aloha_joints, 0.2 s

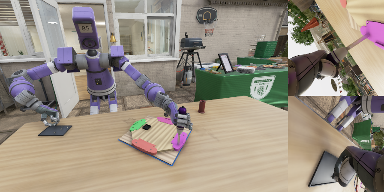R joints 65 74 -53 110 106 -54 -137, 448 -235 26, 63 30 -72, -68 66 -32, 0, tips 17 39 106, 19 50 107, 6 44 66, -10 42 59. L joints 85 34 -34 44 -26 -11 -17, 795 480 155, 62 78 -8, -78 62 3, 0, tips 35 -63 102, 20 -36 70, 6 -35 69, -9 -32 63. Torso joints 356. Base. Camera 1214 188 464, -92 17 -36, 19 98 -3
[1.479, 0.585, -0.595, 0.770, -0.447, -0.187, -0.291, 0.00, 0.035, -0.063, 0.102, 0.020, -0.036, 0.070, 0.006, -0.035, 0.069, -0.009, -0.032, 0.063, 1.133, 1.283, -0.919, 1.926, 1.858, -0.949, -2.389, 0.00, 0.017, 0.039, 0.106, 0.019, 0.050, 0.107, 0.006, 0.044, 0.066, -0.010, 0.042, 0.059, 0.356, 0.000, 0.000, 0.000]

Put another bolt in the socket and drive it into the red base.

[1.468, 0.570, -0.560, 0.763, -0.485, -0.178, -0.286, 0.00, 0.034, -0.065, 0.101, 0.022, -0.044, 0.058, 0.005, -0.045, 0.057, -0.010, -0.044, 0.054, 1.134, 1.282, -0.919, 1.925, 1.857, -0.950, -2.388, 0.00, 0.018, 0.041, 0.105, 0.020, 0.048, 0.106, 0.006, 0.045, 0.066, -0.010, 0.042, 0.059, 0.356, 0.000, 0.000, 0.000]
